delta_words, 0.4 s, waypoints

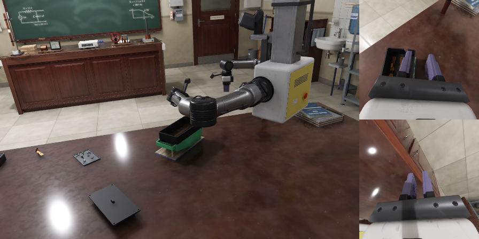R 294 610 1842, 0 100 -2, 12 2 99, 17. L 46 524 1373, 51 51 69, 78 5 -62, 33. Base. Camera 779, -2 41 91, 100 6 0

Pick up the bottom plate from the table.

R right 0 tipaway 0 L left 85 down 33 near 118 tipnear 15 cw 3 tipleft 14 open 5 B500500500
